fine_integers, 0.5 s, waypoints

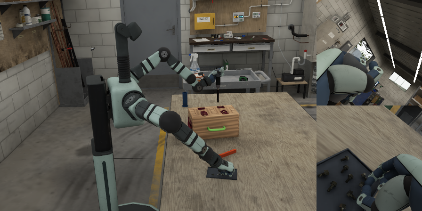R 472 -388 13, 15 26 -95, 95 -30 7, 0, tips 15 34 89, 16 45 92, 5 38 53, -8 36 47. L 699 136 398, 76 -58 31, -51 -82 -27, 0, tips 33 -53 86, 17 -31 67, 4 -27 63, -7 -24 58. Base. Camera -135 -1635 892, 20 92 -34, 97 -23 -5
47167,-38755,1277,-24021,-17859,-4222,0,1492,3382,8932,1582,4503,9163,530,3806,5302,-843,3615,4690,69937,13635,39848,15066,-7639,22931,0,3264,-5277,8644,1665,-3102,6681,441,-2695,6254,-746,-2424,5759,0,0,0

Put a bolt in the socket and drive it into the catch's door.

47154,-38759,1287,-24021,-17859,-4223,0,1492,3982,8632,1712,3831,8757,530,3731,5370,-839,3540,4754,69921,13619,39910,15109,-7666,22902,0,2962,-6277,8044,1677,-3700,4281,476,-3800,4262,-654,-3719,4151,-9,25,1
